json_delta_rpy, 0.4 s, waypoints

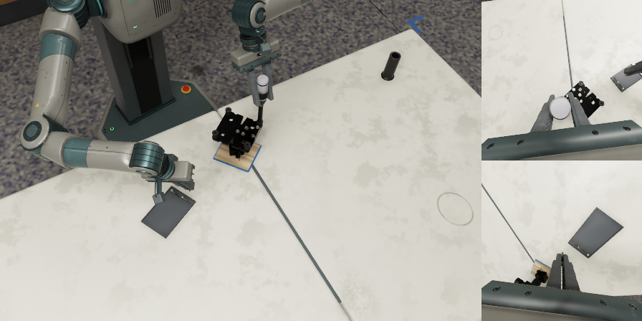R 685 -226 880, -1 38 -93, -69 -67 -26, 4. L 643 66 1021, 34 -3 -94, -9 -100 0, 33. Base. Camera 1322 -527 2128, -42 32 -85, 59 81 1

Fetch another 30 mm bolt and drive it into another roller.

{"right": {"position": {"x": 11.3, "y": 75.8, "z": 36.9}, "rotation": {"roll": 10.6, "pitch": 23.2, "yaw": -31.0}, "grip": 0.00}, "left": {"position": {"x": -0.3, "y": 0.1, "z": -4.9}, "rotation": {"roll": -0.1, "pitch": 0.2, "yaw": 0.3}, "grip": 0.14}, "base": {"forward": 0.3, "left": -0.2, "turn_left": 0.0}}
